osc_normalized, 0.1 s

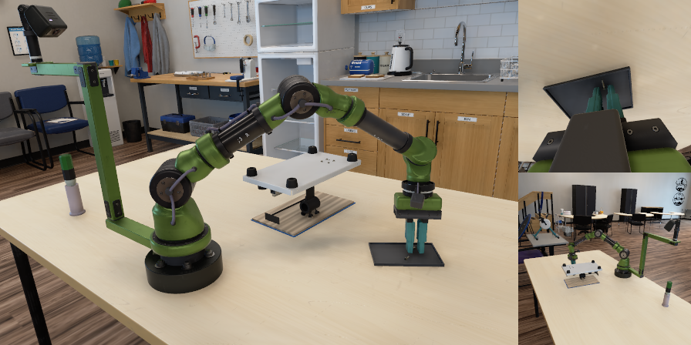R 365 -383 777, -12 -7 -99, 50 -87 0, 13. Camera -481 -666 1258, 71 63 -32, 65 -76 -6

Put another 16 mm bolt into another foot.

[0.000, 0.000, 0.000, 0.000, 0.000, 0.000, 0.75]
